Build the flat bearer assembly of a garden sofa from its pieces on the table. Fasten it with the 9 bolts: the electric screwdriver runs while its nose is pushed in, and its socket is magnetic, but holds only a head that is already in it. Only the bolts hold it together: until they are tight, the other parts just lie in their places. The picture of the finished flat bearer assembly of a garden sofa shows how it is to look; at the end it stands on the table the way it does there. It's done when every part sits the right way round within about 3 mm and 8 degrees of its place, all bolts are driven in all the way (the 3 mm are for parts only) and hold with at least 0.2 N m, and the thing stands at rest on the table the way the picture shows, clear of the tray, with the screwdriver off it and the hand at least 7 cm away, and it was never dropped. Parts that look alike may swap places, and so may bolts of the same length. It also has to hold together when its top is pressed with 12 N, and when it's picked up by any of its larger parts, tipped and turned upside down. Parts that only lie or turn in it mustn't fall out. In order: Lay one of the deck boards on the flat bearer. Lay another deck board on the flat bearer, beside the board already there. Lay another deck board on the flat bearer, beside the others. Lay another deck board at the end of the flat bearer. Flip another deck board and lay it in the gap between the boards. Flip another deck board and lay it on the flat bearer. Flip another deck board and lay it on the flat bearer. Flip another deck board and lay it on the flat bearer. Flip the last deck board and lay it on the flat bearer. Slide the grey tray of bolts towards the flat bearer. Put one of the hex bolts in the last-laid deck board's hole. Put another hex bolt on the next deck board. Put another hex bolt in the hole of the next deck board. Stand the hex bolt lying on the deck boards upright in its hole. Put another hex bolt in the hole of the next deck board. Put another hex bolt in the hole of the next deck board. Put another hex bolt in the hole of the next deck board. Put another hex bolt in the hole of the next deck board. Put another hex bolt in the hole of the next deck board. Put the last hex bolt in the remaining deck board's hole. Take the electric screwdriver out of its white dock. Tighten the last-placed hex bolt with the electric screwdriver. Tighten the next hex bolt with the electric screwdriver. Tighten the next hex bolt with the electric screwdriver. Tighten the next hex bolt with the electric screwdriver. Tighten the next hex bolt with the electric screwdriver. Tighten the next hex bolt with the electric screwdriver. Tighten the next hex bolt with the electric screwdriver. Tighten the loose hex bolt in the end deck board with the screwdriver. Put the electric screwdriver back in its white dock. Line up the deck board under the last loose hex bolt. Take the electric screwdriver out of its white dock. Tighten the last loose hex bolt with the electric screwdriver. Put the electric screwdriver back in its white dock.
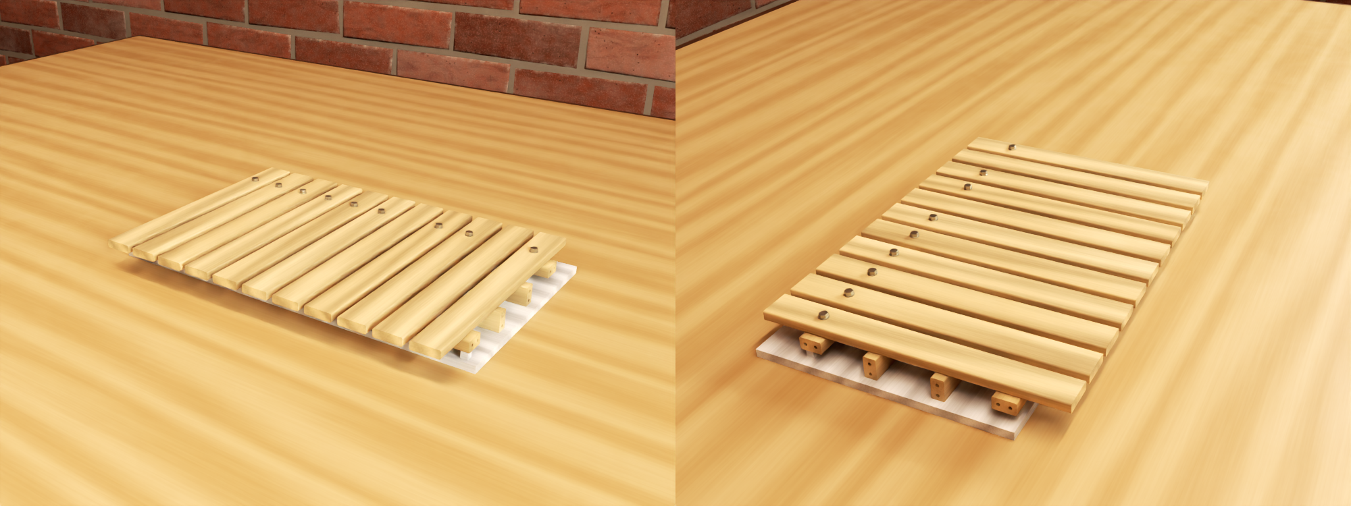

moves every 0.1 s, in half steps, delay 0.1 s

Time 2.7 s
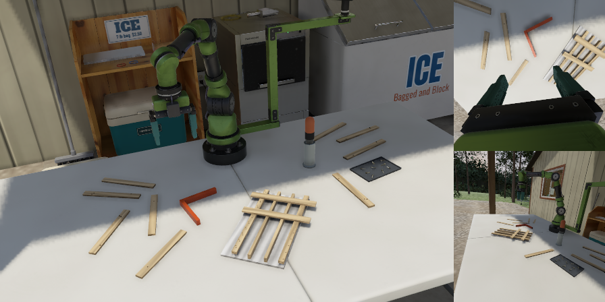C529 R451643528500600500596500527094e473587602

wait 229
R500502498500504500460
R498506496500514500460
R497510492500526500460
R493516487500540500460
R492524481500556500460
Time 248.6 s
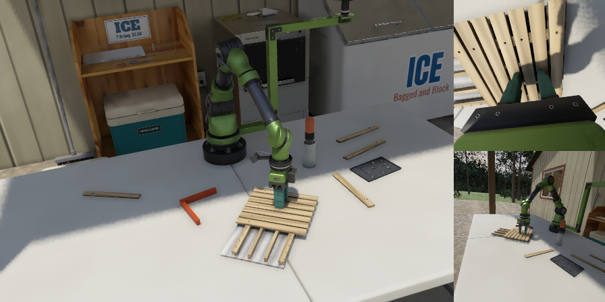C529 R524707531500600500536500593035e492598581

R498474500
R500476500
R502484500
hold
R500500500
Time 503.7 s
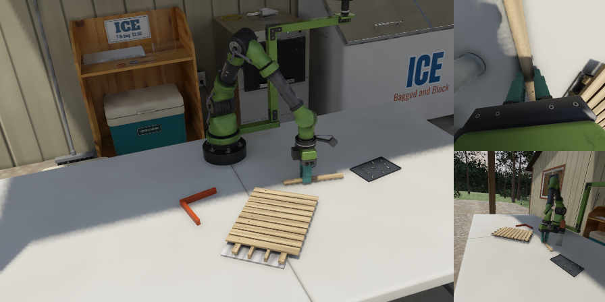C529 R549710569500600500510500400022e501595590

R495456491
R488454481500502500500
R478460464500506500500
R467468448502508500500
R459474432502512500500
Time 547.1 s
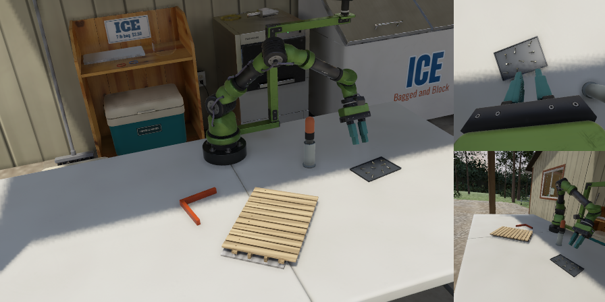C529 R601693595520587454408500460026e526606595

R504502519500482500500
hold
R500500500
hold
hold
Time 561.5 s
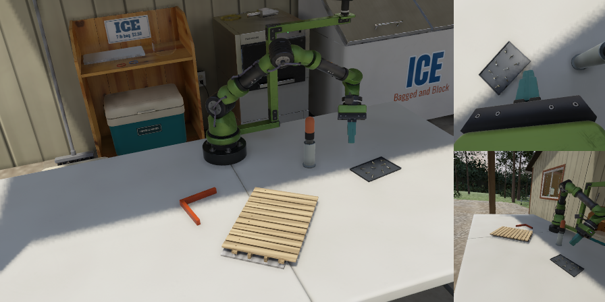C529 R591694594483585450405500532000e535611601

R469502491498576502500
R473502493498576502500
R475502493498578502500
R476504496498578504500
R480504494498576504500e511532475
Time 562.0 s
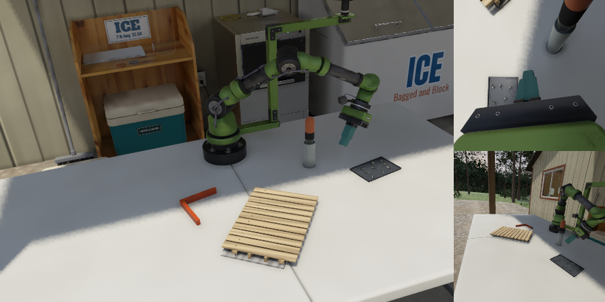C529 R584695592451583474453500588000e540618600

R484504496500576502500
R488506497500578502500
R492508495500578504500
R497508494502576504500
R501506494502576502500
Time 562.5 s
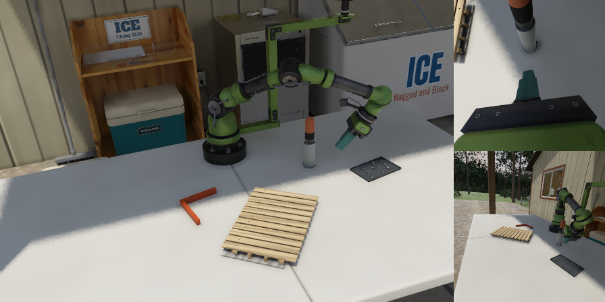C529 R581696591443582510517500598000e540624593

R505506494500578502500
R511508493502578502500e471510451
R515508489502578502500
R517508488502578502500
R520510486502578500500
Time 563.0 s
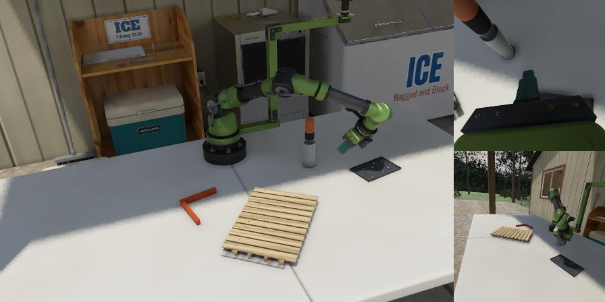C529 R584698589463580547579501561000e534627581

R524512484502578500500
R526512482502578500500
R526510479502578500500
R529510475504578500500e450480477
R531510471504578498500
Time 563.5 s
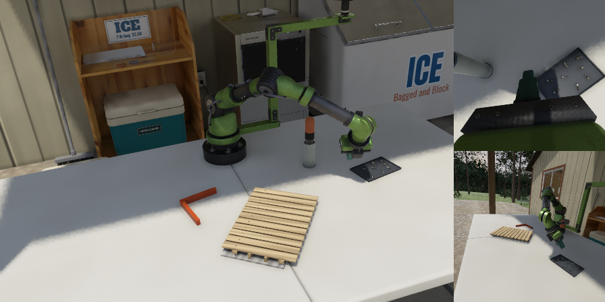C529 R590701584505579561600500492000e522623572

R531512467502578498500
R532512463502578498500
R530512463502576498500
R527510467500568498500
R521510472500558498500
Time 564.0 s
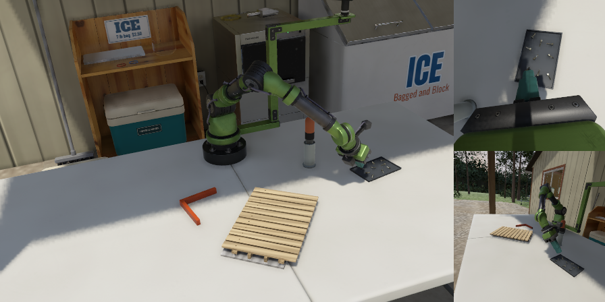C529 R600705574548577541565500424000e511615571

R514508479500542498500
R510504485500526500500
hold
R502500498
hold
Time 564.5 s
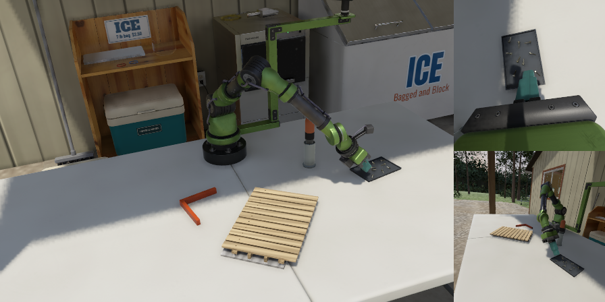C529 R602706571556577530546501411000e511613572

hold
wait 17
R500504500
R500508500
R502514500500502500500
R502518498
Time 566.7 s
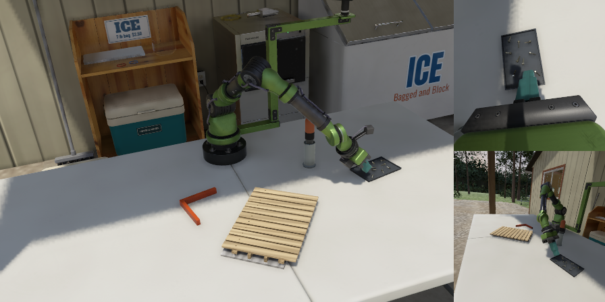C529 R602707571557577530546500411000e511615572

R500518500
R500512498
R500510500
R500508500
R500506500
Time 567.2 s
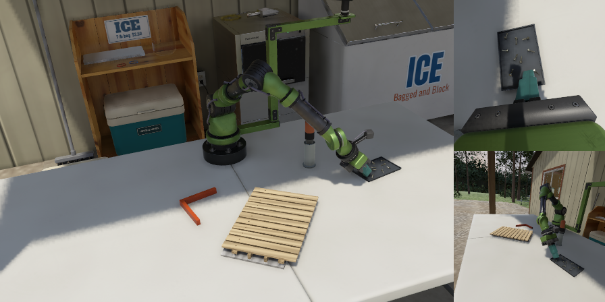C529 R602711571557577530546500411000e512617570

R500504500
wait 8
R500504498
R498506498
R494506495
R491508493
R483508486
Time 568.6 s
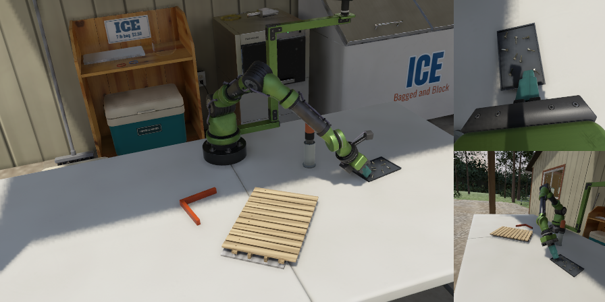C529 R602711570557576530546500411000e512617570

R472510477
R461510466
R446512452
R443514448
R445514448e464504482
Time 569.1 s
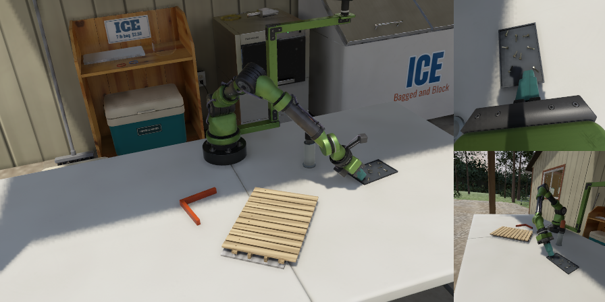C529 R595711565558575531546501411000e507617567

R445512448
R449512451496502504500
R460510462
R469508473
R481502484
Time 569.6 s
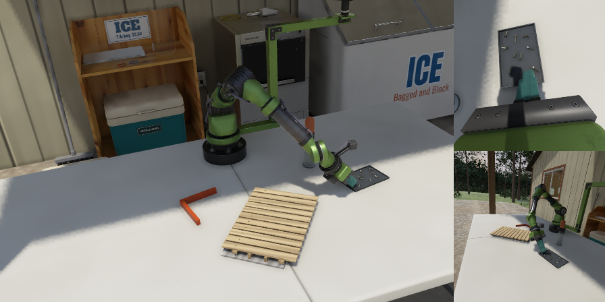C529 R586711556558575531546501411000e499618564

R491496491
R498492498
R502488500
R504488502
R502490502
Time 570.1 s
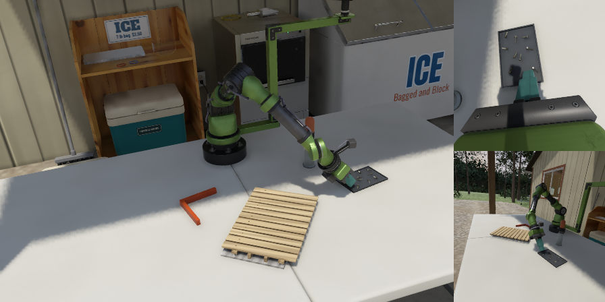C529 R585709555557577529546500411000e498615566

R500494502
hold
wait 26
R500498500
R500494500500498500500
R502488500500494502526
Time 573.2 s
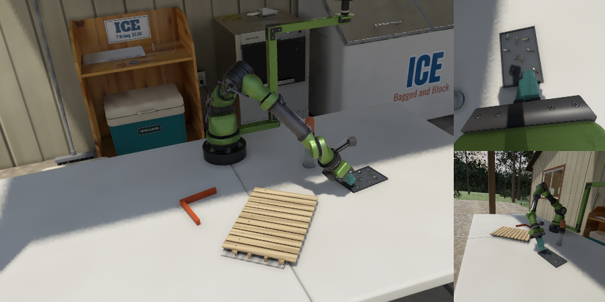C529 R585707556557577530546500411000e498614566

R504482500497484506500
R508478503493472507500
R512476503491458509500
R516476504489446513500
R516480504484438515500
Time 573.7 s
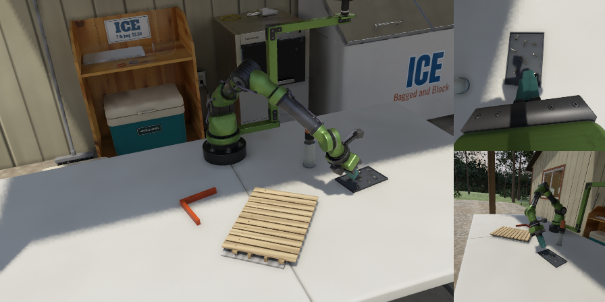C529 R587702556543582538568499426000e504614568

R516482502483434512500
R518484500481434510500
R520484500481434508500
R520486498479434506500
R520488496478434504500
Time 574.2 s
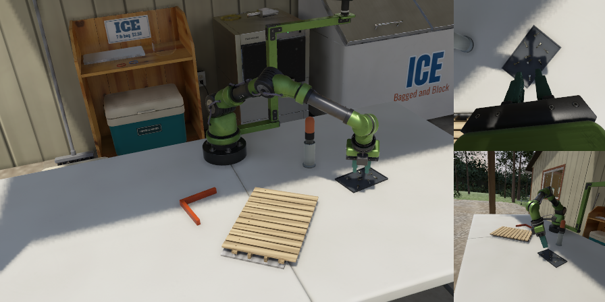C529 R593697556506593537599499486026e524625573

R523490494478434500500
R523492494480436498500
R521494494482442496500
R519496494484452496500
R514498497488466497500
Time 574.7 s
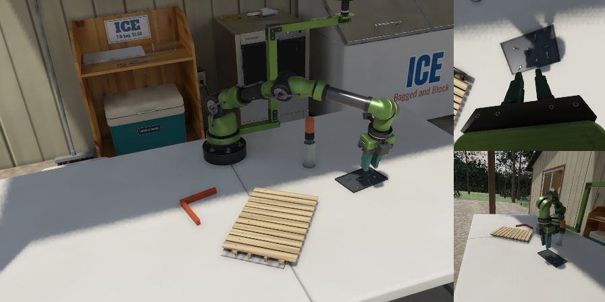C529 R598694554491598519591500542026e535630580

R510500499494478497500
R506500499498488498500
hold
hold
hold
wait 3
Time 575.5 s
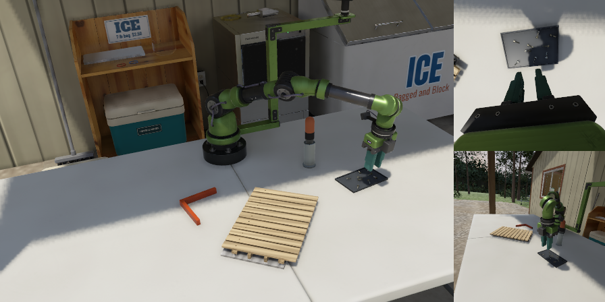C529 R600694554491598515586500551026e536631581

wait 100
R498500502502504500500
R496500504504512502500
R491502507510524505500
R487504513516538506500
R484504519520552504500
R482504522526560505500
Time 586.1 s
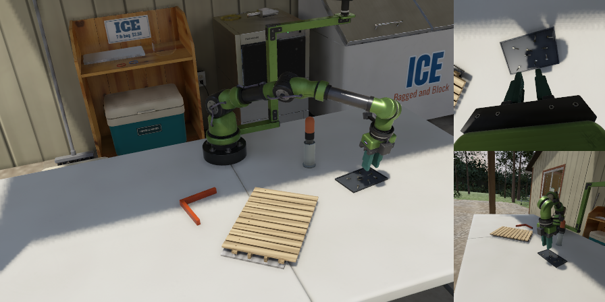C529 R598695556492596526595500530026e533629578

R481506524530566503500e449478465
R481508524530568499500
R484508522529568495500
R484510519529566493500
R484510517527566489500
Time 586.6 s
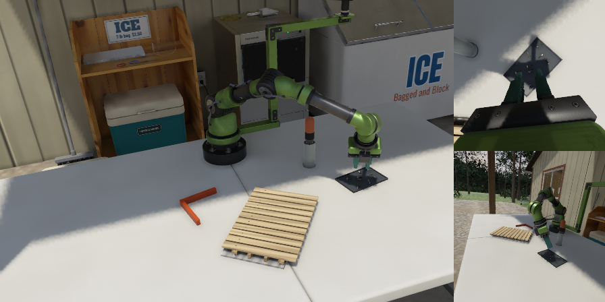C529 R593697562514587547596499474026e520623571

R484510515526568484500
R485514513522568480500
R485516511520568478500
R485518509519566476500e404502472
R485520507515566473500
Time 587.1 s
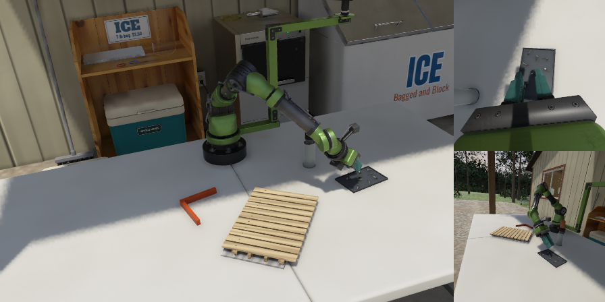C529 R589701566557570543561499421026e498614566

R485518505510562477500
R484516502506550482500
R486512501504540484500
R490506499501532486500
R494504497501522490500
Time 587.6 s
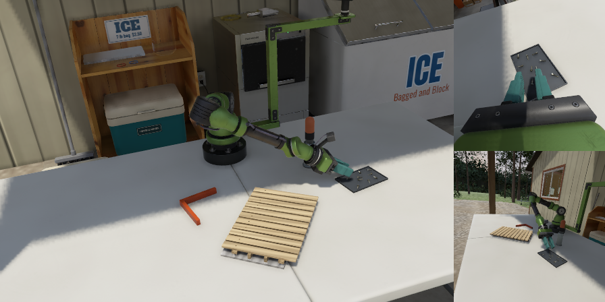C529 R585705568584552511513500401026e468639552

R496504498500510496500
R498502498
hold
hold
hold
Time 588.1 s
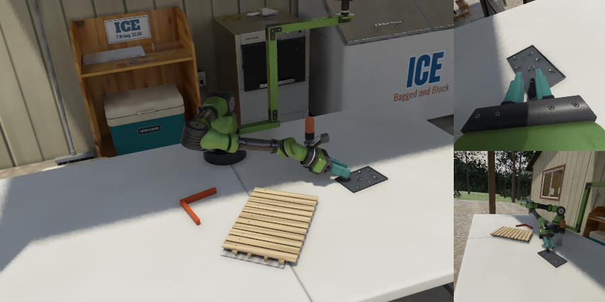C529 R584706567587549503503500400026e461653551

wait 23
R500500500500500500485
R502502500
hold
R502506500
R504508500500502500500
R504510498
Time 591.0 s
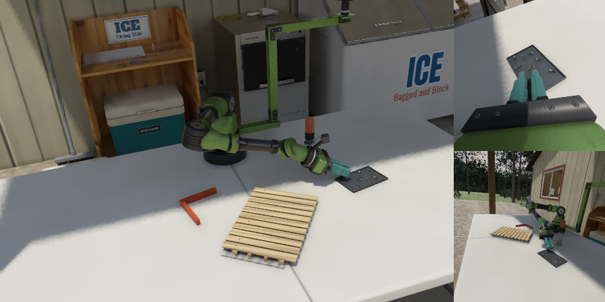C529 R584706567587549503503500400011e462653551

R504510498
R504510498
R504510500
R502510500
R500510500
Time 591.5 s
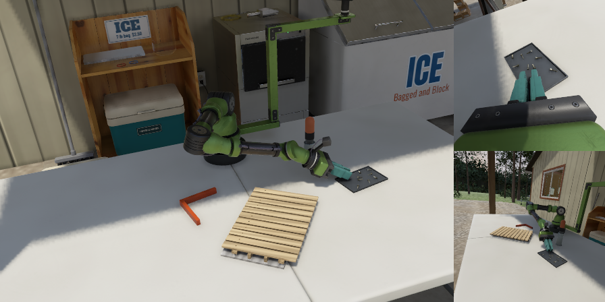C529 R586709567587549502503500400011e463658550

R498510500
R500506500
R500504500
hold
hold
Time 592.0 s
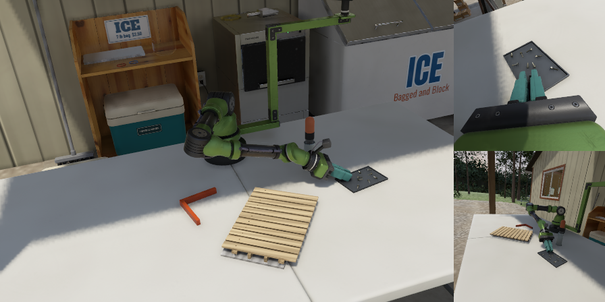C529 R586710567588548502503500400011e462659550

hold
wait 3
R500504500500500502497
hold
hold
hold
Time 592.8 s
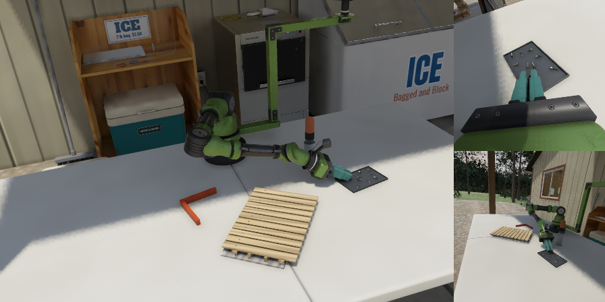C529 R586710567587548502503500400007e463659550

R500504500500500500497
hold
hold
hold
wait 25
R498500500
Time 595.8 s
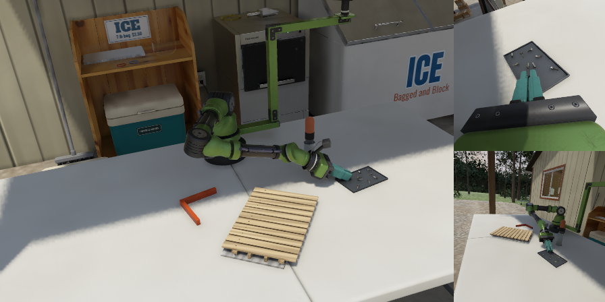C529 R586710567588548502503500400006e462659550

R498492498
R491482493500502504500
R481476486501502506500
R465474470501504510500
R446472456501506514500
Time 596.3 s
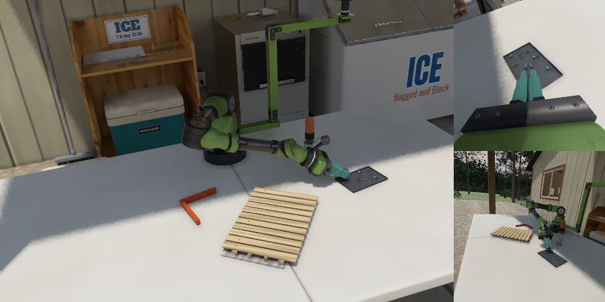C529 R582706565586551501501500400006e462652551

R431476447500508520500
R426480440500508524500
R422484436502508524500
R420484434502510522500e559370588
R418484432502510522500e558404578
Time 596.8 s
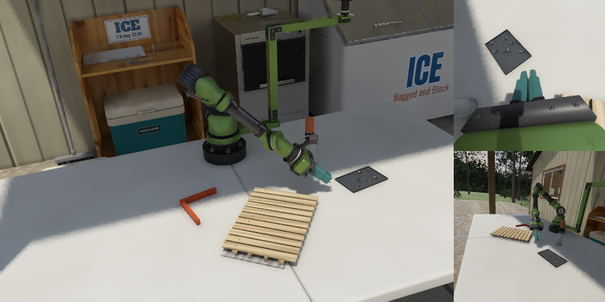C529 R560700547573569495492500400006e467607572

R416486431502508524500
R414486431503508526500
R414488433504510524500
R414492433504510524500
R416498433504510524500
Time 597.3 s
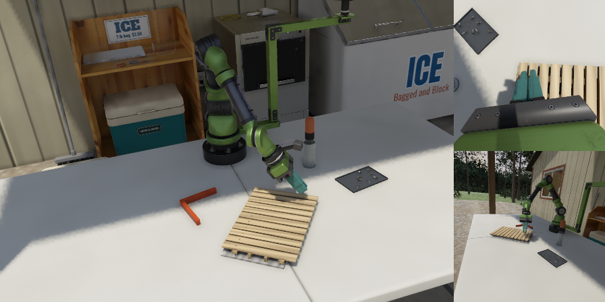C529 R537696528555583491483500401006e478595583

R416498433504510524500
R414498435506510525500
R414500435506510525500e502518476
R414502433506510525500
R412502433506510525500
